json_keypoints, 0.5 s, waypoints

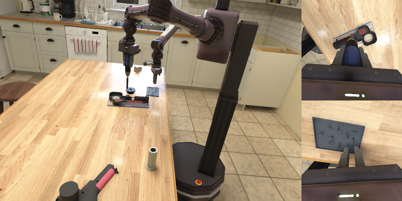R 434 -100 69, -1 0 -100, 56 -83 -1, 13. L 496 255 301, 0 0 -100, 100 -9 0, 32. Base. Camera -29 1326 725, 28 -83 -48, -93 -36 9
{"right": {"points": [435.5, -100.0, 188.7, 425.3, -86.2, 68.9, 443.7, -113.2, 68.6]}, "left": {"points": [495.8, 254.8, 421.4, 521.8, 252.5, 301.4, 469.8, 257.3, 301.5]}, "base": [0.0, 0.0, 0.000]}

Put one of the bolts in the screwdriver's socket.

{"right": {"points": [438.2, -104.5, 161.0, 429.3, -92.7, 41.1, 446.3, -115.9, 41.0]}, "left": {"points": [495.6, 255.4, 422.4, 505.6, 254.6, 302.4, 485.7, 256.4, 302.5]}, "base": [-0.1, 0.2, 0.000]}
